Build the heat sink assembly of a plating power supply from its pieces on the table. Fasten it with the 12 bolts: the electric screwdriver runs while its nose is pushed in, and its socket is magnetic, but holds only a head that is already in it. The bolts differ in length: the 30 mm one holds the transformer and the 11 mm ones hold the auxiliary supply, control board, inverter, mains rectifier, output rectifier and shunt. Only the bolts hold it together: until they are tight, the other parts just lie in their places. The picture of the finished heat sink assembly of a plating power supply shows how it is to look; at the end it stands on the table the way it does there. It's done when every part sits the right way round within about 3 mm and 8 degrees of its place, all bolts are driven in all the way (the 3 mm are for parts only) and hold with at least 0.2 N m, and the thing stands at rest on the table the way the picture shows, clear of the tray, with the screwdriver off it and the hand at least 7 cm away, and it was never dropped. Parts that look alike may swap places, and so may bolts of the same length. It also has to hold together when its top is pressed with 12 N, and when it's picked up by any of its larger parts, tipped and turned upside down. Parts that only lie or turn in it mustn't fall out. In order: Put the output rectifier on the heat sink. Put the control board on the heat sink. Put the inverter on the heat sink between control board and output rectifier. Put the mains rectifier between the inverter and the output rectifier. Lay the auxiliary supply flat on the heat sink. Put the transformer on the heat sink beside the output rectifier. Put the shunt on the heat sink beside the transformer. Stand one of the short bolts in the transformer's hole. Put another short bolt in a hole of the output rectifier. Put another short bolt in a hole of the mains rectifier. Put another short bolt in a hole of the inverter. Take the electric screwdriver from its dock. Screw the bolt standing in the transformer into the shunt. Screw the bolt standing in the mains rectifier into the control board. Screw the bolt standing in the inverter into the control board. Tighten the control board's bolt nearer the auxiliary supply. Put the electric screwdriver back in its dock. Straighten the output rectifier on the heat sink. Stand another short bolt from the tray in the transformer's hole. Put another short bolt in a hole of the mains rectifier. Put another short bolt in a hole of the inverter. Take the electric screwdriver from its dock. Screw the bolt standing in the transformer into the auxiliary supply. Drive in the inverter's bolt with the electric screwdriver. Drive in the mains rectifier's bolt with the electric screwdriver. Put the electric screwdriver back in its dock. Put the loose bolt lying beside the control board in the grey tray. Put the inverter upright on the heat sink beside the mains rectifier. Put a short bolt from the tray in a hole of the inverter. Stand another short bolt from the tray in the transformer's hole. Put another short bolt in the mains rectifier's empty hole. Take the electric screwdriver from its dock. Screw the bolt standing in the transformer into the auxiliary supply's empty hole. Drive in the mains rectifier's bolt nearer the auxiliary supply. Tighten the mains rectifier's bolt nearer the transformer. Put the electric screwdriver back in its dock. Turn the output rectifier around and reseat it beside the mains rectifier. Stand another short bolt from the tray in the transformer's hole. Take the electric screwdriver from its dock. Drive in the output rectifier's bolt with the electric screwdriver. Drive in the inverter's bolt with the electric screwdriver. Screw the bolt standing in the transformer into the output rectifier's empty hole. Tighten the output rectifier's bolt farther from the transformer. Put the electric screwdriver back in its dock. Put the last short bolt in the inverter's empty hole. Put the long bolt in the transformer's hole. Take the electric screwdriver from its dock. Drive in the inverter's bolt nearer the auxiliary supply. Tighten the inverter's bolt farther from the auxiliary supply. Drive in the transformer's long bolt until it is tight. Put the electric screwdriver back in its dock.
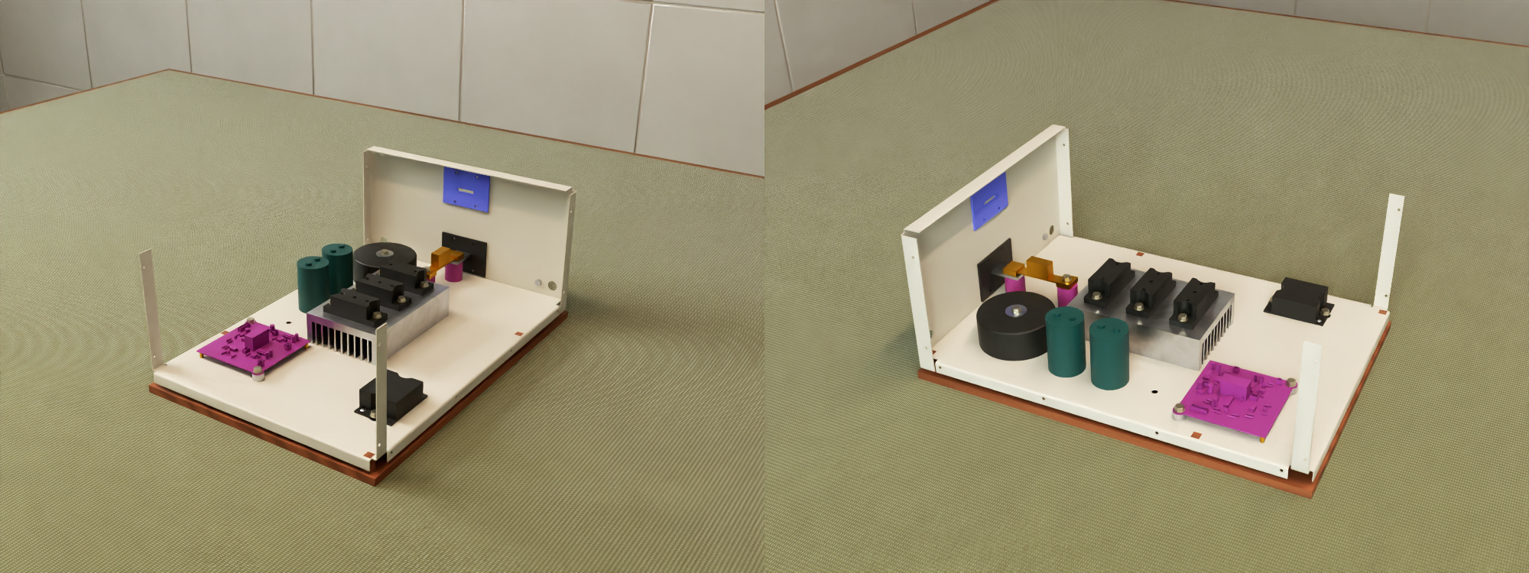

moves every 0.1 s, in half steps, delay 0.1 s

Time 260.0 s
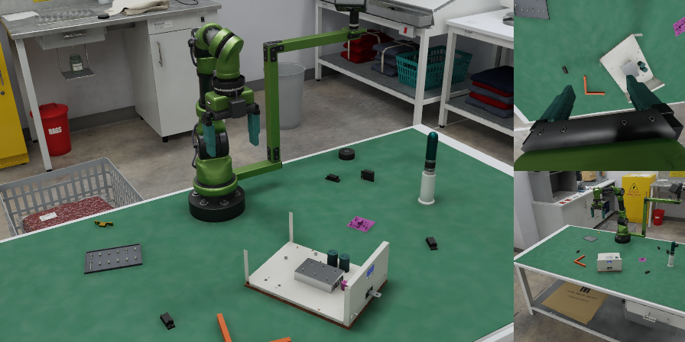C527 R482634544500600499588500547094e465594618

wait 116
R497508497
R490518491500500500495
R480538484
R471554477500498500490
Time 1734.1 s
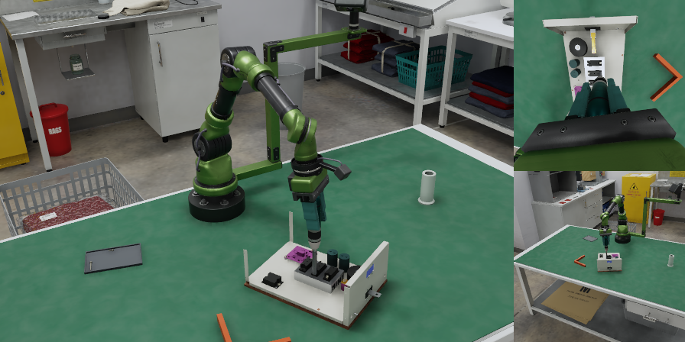C527 R529677531514599494456501410030e486602602

hold
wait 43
R500510500
R500502500
R500494500
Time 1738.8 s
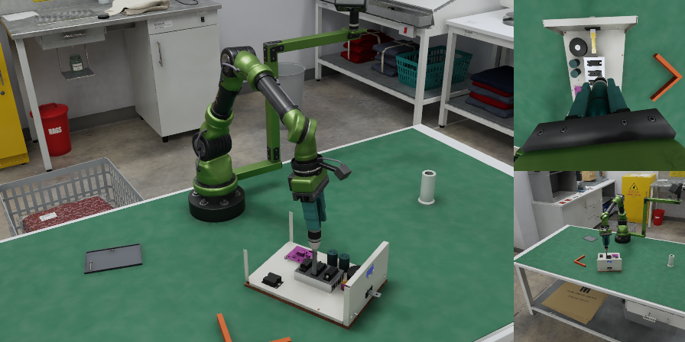C527 R529677531514599494456501410030e486602602

hold
hold
hold
hold
R500500500
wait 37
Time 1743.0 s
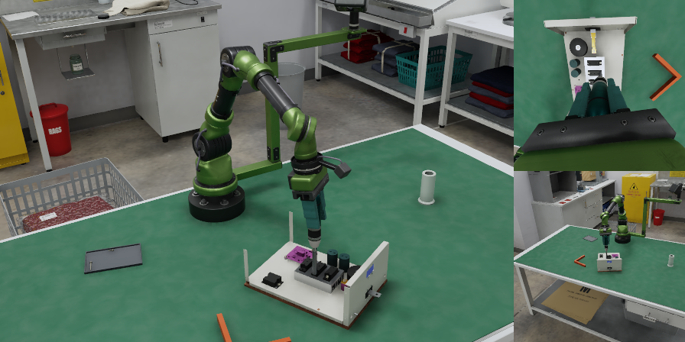C527 R529676531514599494456501410030e485602602

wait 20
R500498500
R500496500
R500492500
R500486500
R502478501
R502476501
R505476497
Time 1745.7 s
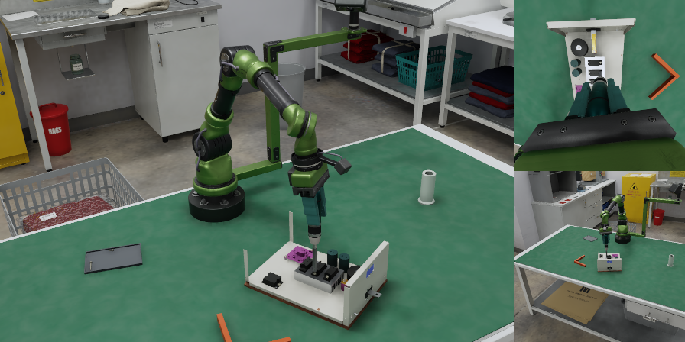C527 R529673531514599494456501410030e485602603

R509476492
R514478489
R519482487499500502500
R521484487
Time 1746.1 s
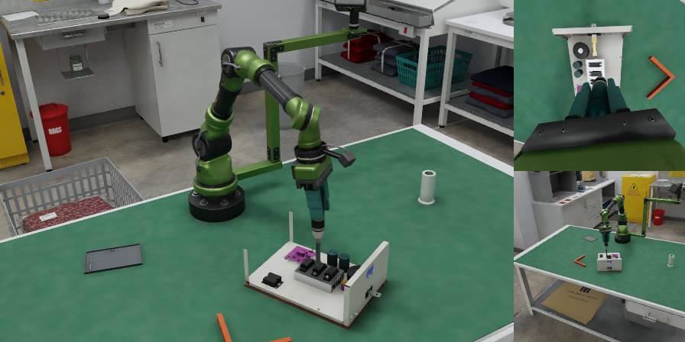C527 R531669530513599494456501410030e486603602

R517486491
R510490495
hold
hold
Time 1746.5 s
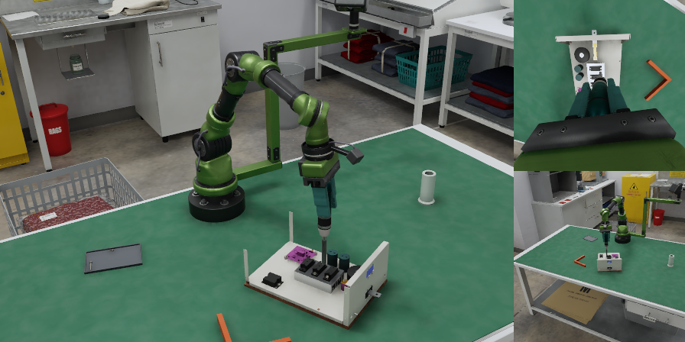C527 R534666528513599494456500410030e488605600

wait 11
R501502498
R503508497
R506518493
R506526493
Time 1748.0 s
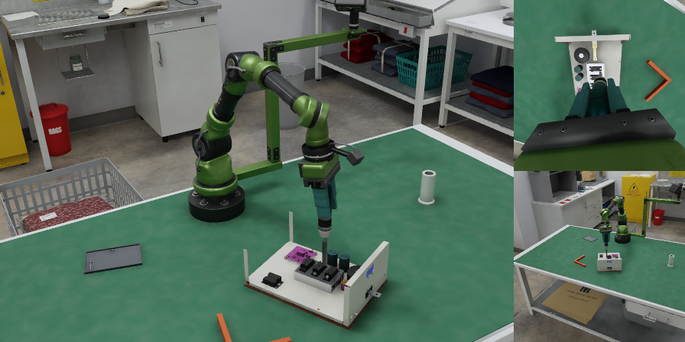C527 R534667528513599494456500410030e489605599

R506522495
R505514497
R503508497
hold
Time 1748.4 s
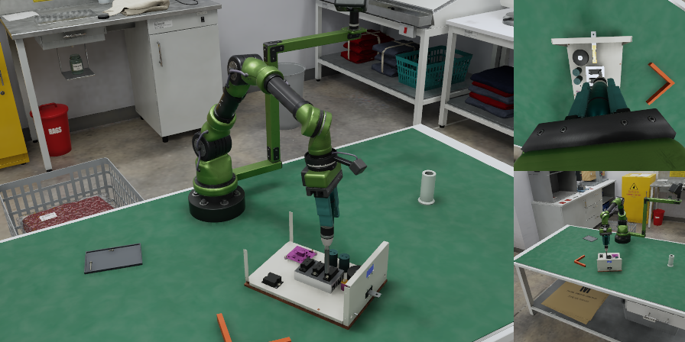C527 R535672526513599494456500410030e490606598

hold
hold
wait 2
R500502500
R500504500
